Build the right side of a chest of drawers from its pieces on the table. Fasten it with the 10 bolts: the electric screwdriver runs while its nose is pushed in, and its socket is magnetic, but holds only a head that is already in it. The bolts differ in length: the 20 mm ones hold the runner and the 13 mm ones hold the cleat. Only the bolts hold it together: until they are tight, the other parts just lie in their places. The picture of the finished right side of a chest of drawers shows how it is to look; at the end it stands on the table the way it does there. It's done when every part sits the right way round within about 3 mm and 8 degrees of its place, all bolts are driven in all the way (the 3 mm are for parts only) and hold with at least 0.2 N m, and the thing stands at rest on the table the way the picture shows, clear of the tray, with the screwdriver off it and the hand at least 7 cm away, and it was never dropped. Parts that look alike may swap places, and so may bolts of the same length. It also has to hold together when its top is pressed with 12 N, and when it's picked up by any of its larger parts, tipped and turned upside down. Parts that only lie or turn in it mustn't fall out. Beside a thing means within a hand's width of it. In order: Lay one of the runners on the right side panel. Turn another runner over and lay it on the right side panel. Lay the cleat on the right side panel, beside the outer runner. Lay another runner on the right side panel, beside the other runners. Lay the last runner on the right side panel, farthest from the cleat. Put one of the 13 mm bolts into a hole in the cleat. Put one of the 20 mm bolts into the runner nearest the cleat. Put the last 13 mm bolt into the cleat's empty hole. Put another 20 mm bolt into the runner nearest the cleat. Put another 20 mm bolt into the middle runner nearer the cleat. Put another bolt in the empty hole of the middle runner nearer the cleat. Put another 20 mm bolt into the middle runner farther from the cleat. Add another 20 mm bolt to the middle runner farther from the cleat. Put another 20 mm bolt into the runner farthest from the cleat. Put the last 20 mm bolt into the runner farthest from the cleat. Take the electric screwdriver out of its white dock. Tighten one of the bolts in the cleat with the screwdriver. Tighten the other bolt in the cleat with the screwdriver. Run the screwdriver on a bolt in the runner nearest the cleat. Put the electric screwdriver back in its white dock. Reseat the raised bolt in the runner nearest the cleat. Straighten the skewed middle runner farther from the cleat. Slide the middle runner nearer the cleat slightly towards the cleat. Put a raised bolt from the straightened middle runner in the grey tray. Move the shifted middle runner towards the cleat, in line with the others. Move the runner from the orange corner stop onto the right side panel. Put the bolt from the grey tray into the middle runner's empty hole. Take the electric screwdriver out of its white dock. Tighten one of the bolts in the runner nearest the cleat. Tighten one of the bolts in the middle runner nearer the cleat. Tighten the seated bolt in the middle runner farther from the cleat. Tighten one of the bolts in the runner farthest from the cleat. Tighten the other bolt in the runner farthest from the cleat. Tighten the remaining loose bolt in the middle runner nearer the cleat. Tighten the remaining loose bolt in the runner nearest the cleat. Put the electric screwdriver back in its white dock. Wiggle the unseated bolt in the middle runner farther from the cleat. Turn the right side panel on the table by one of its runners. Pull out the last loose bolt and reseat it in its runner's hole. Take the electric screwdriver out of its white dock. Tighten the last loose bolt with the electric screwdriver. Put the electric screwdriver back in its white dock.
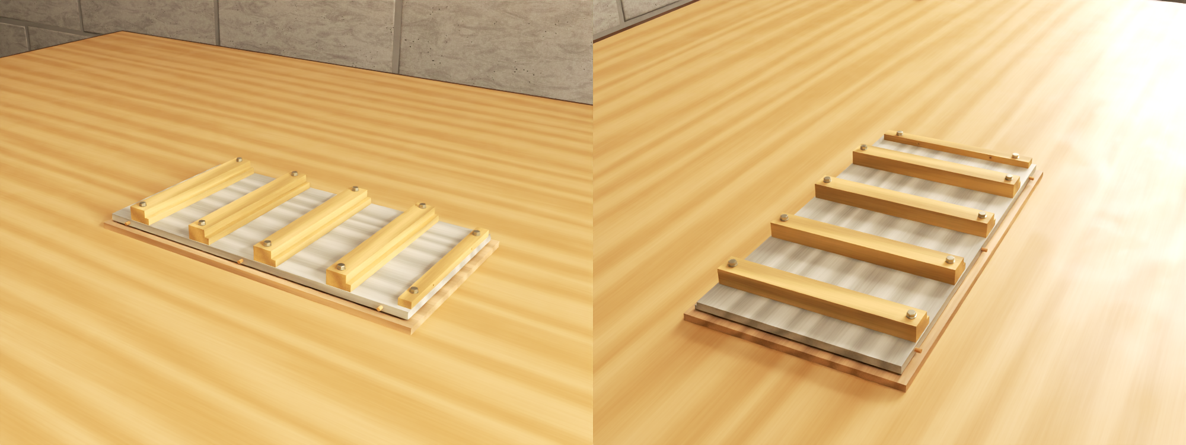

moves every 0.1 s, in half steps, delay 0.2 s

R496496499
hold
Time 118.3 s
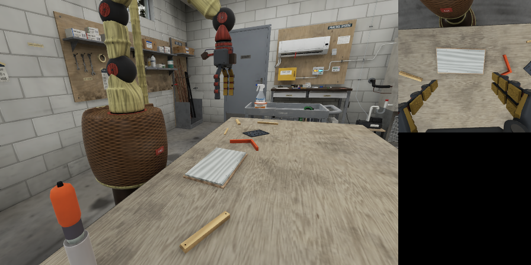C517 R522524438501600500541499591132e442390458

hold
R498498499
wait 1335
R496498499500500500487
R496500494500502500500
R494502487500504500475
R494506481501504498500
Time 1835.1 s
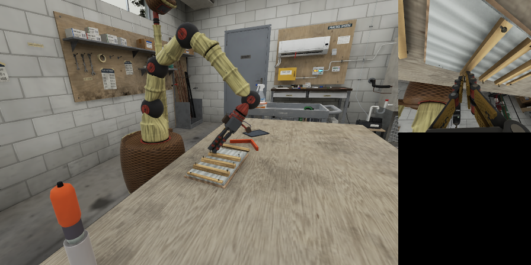C517 R513585452439579500499500400005e486457482

hold
hold
hold
hold
hold
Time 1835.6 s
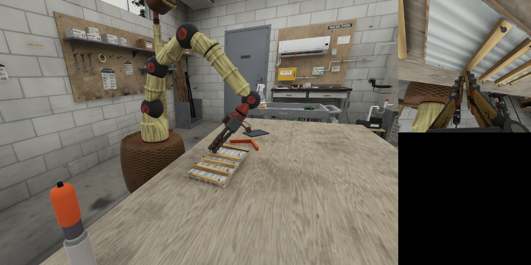C517 R513585451439579501499500400005e486457481

R497500501
hold
hold
hold
hold
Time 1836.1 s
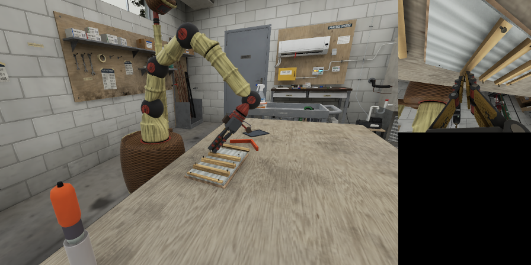C517 R513585452439579501499500400005e486457481

hold
hold
hold
hold
hold
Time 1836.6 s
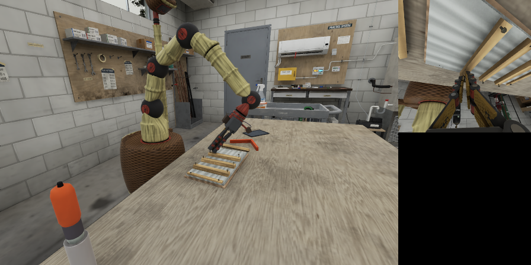C517 R513585452439579501499500400005e486457481

hold
hold
hold
hold
hold
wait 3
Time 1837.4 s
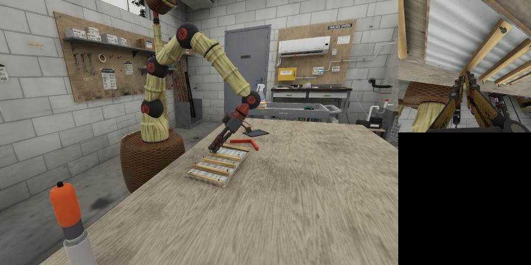C517 R513585452439579501499500400005e486457481

hold
hold
hold
hold
hold
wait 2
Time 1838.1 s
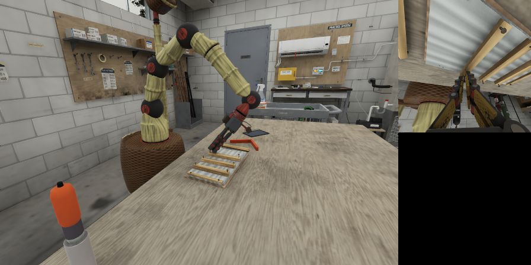C517 R513585452439579500499500400005e486457481

hold
hold
hold
hold
hold
hold
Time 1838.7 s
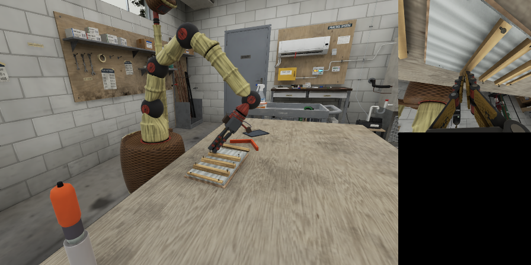C517 R513585452439579501499500400005e486457481

hold
hold
hold
hold
hold
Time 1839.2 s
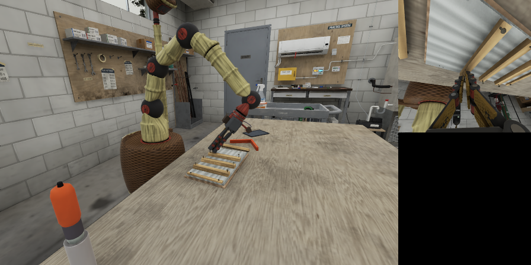C517 R513585452439579501499500400005e486457481

hold
hold
hold
hold
hold
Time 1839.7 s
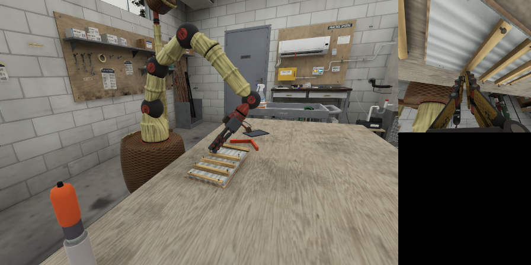C517 R513585452439579501499500400005e486457481

hold
R494500500500500500506
hold
hold
hold
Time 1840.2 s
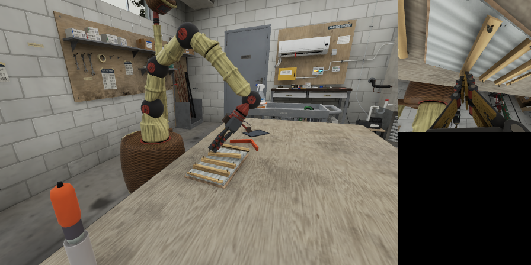C517 R513585452439579500499500400000e486457482

hold
hold
hold
hold
hold
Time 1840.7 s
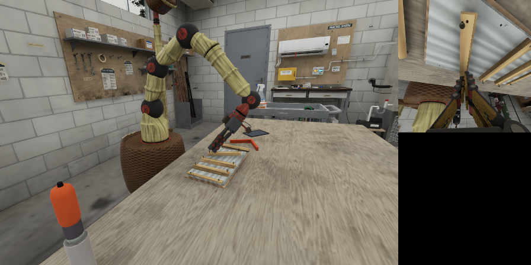C517 R513585452439579501499500400001e486457481

hold
R498498499
hold
hold
hold
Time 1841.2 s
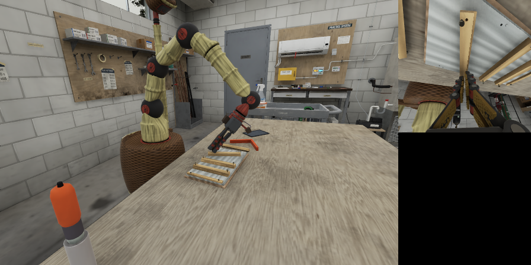C517 R513585452439579501499500400002e486457481

hold
hold
hold
hold
hold
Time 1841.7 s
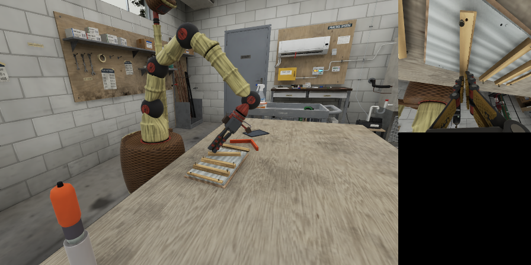C517 R513585452439579501499500400002e486457481

hold
hold
hold
hold
hold
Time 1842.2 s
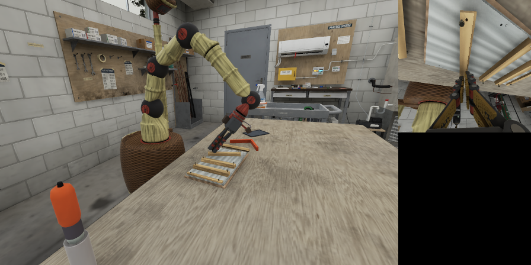C517 R513585452439579501499500400002e486457481

hold
hold
hold
hold
hold
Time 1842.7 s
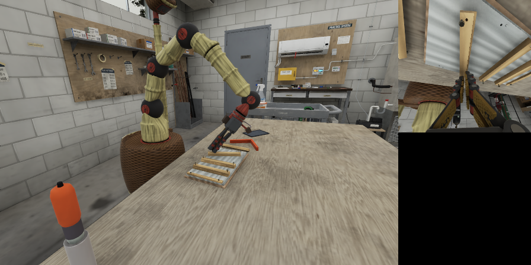C517 R513585452439579501499500400002e486457481

hold
hold
hold
hold
hold
hold
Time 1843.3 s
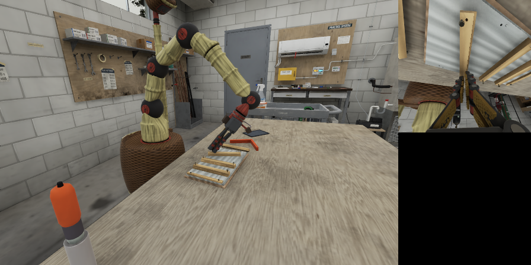C517 R513585452439579501499500400002e486457481

hold
hold
hold
hold
hold
hold
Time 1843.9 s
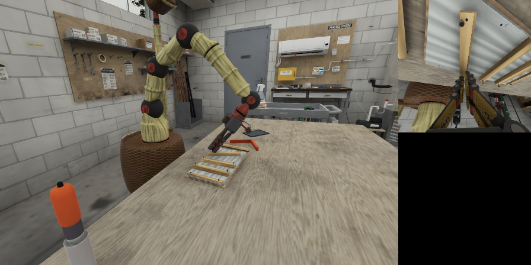C517 R513585452439579501499500400002e486457481

hold
hold
hold
hold
hold
hold
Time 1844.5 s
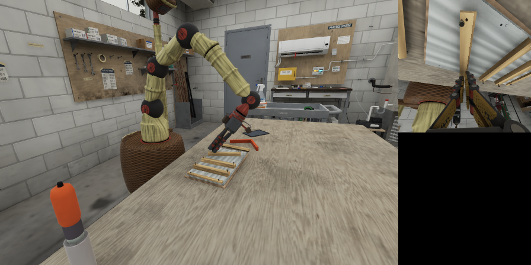C517 R513585452439579501499500400002e486457481

hold
hold
hold
hold
hold
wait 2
